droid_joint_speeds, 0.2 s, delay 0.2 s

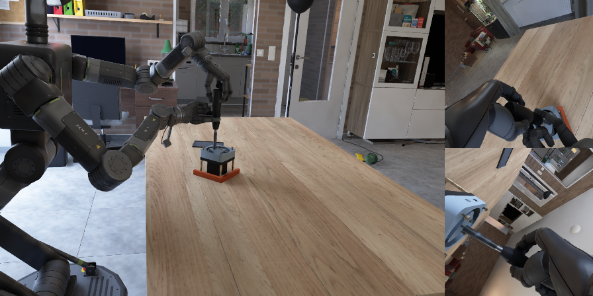R joints 43 13 -55 101 -25 -45 -29, 602 19 227, 97 -25 -2, 25 97 3, 19, tips 15 30 124, 23 64 125, 7 65 124, -10 43 56, -22 42 51. L joints 80 11 -47 78 49 -91 19, 598 17 298, 1 2 -100, -87 49 0, 26, tips 15 -25 124, 23 -65 125, 6 -67 125, -10 -43 56, -22 -42 51. Torso joints 270. Base. Camera 339 -1270 536, 21 93 -31, 98 -20 5

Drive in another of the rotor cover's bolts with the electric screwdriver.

[-0.01, 0.01, 0.00, 0.00, 0.00, 0.01, 0.01, 0.95, 0.000, 0.000, 0.000, 0.000, 0.000, 0.000, 0.000, 0.000, 0.000, 0.000, 0.000, 0.000, 0.000, 0.000, 0.000, -0.01, 0.00, 0.00, 0.00, 0.00, 0.01, 0.00, 0.88, 0.000, 0.000, 0.000, 0.000, 0.000, 0.000, 0.000, 0.000, 0.000, 0.000, 0.000, 0.000, 0.000, 0.000, 0.000, 0.000, 0.000, 0.000, 0.00]
